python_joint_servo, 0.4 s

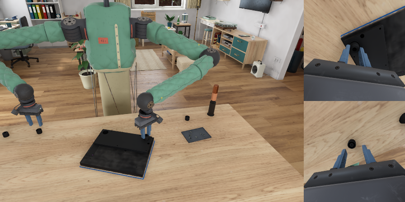R joints 62 83 -88 126 -109 71 -119, 523 -461 64, 0 0 -100, -25 -97 0, 47. L joints 77 42 -96 104 76 -78 95, 736 148 69, 0 0 -100, 51 -86 0, 28. Torso joints 706. Base. Camera 1531 21 758, -84 17 -51, 19 98 1
right.servo_j([1.085, 1.444, -1.540, 2.200, -1.900, 1.238, -2.074])
right.gripper.move(0.047)
left.servo_j([1.340, 0.727, -1.678, 1.823, 1.327, -1.357, 1.658])
left.gripper.move(0.028)
torso.move(0.706)
base.move(0.000, 0.000, 0.000)

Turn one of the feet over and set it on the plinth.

left.servo_j([1.343, 0.729, -1.674, 1.828, 1.331, -1.363, 1.659])
left.gripper.move(0.018)
